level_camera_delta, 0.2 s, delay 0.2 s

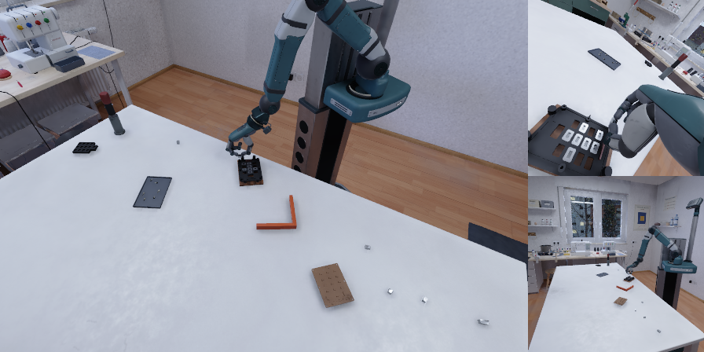R -82 731 831, 0 98 -20, -100 0 0, 4, tips 18 32 107, 18 58 108, 6 44 69. Base. Camera 780, 1 71 70, 100 -2 0

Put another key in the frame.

R532505500501497501498t500501499i500497498m500500500 B500500500
